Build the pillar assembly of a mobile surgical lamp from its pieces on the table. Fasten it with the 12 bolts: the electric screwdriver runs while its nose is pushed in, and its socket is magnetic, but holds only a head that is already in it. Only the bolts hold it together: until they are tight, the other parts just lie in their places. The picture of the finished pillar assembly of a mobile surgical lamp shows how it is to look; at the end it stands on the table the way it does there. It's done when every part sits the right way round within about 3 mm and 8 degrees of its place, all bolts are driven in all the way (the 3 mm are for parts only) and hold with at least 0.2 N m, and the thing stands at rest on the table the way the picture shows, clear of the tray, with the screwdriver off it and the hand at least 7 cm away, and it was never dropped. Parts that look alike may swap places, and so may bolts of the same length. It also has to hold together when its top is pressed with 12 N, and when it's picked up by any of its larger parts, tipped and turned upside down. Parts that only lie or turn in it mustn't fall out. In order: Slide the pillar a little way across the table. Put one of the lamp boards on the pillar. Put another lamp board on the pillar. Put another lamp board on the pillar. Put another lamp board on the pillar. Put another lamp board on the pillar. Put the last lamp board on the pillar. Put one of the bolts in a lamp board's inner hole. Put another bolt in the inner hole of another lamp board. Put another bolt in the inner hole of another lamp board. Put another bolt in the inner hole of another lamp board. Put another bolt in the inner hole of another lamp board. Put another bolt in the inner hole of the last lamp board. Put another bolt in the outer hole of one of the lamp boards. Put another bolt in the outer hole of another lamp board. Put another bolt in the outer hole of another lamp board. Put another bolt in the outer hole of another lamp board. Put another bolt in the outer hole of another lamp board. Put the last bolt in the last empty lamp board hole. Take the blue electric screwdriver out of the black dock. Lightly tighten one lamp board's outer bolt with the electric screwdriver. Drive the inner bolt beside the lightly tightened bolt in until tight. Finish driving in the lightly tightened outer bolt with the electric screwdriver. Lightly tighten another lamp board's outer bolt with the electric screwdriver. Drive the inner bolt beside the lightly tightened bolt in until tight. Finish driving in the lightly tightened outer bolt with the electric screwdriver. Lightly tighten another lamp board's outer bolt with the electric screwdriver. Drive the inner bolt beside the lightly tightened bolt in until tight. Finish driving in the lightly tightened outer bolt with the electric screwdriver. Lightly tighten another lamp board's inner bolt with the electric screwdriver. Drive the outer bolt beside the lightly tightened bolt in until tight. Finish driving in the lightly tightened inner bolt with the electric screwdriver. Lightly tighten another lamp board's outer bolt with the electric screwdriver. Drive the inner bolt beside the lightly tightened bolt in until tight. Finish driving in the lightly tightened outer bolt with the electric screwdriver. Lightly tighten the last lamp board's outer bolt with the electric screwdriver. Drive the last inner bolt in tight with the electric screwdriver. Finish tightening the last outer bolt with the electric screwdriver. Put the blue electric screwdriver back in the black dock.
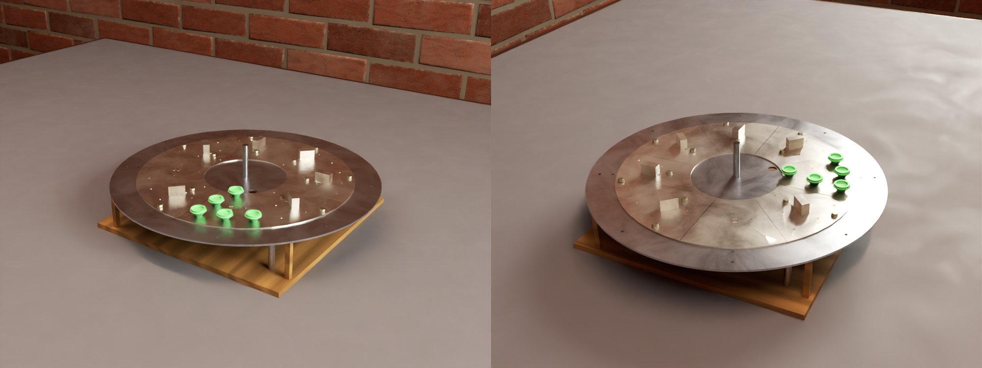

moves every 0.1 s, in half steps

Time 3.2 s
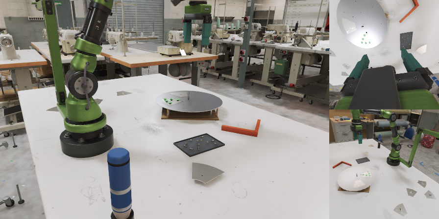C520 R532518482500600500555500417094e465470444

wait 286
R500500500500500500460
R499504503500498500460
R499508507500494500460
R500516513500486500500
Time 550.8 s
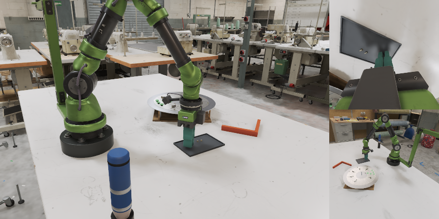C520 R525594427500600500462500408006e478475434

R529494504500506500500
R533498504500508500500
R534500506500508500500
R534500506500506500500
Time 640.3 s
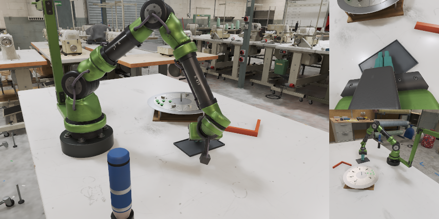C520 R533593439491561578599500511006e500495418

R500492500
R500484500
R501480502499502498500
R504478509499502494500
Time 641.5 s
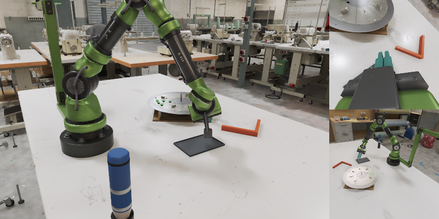C520 R543581453524564573593462502006e487481427

R518492536479512475500
R515494535476512478500
R513498536473512482500
R511500537471512487500
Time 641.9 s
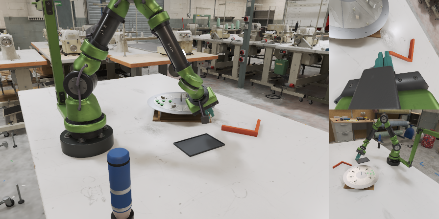C520 R547579461541570559585448503006e479476434

R511500537473512491500
R510498539474512493500
R510496544475514494500
R511490550478514495500
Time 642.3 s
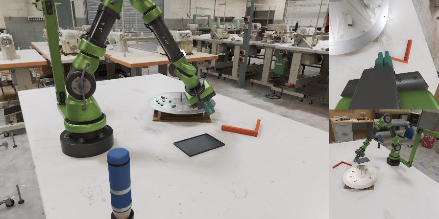C520 R549579470550577539583444506006e473473442

R512486556479514494500
R512482561480514492500
R509480564480514492500
R508474565483514493500e499504516
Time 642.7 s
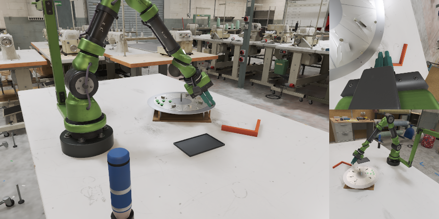C520 R551576483557579522580441507006e470473449

R506470566483512493500
R504472567484508495500
R499476567481504498500
R499482561479502503500
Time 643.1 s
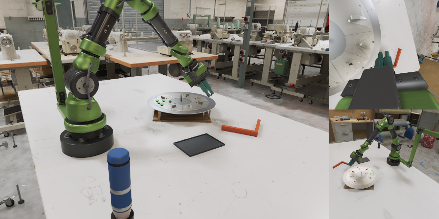C520 R552570496561579509579439508006e471475454

R495488554479500508500
R494494547482496513500
R495500545482492518500
R498508541484490521500
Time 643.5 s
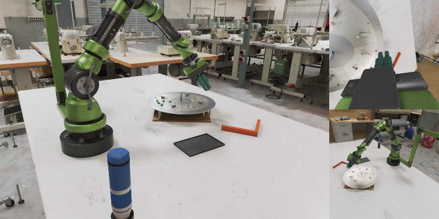C520 R551568509553585497584449520006e477481460

R498512541486488522500
R497516539488486526500
R494518538490486529500
R493518537495486531500
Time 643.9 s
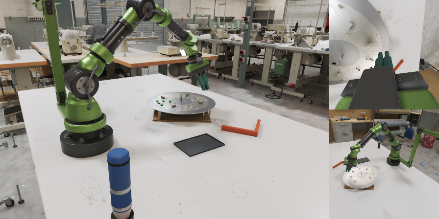C520 R550572518535593493589469532006e485489465

R493520537498484532500
R493520535502482530500
R491518531503484530500
R491514527504486527500
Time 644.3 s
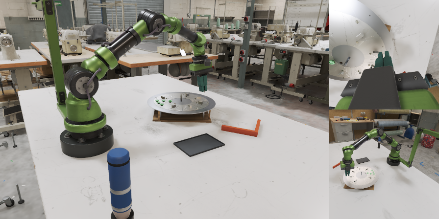C520 R548576526513599496590490543006e493500469

R492512520506488522500
R495510513505492515500
R497506508504496509500
R495502504502498504500
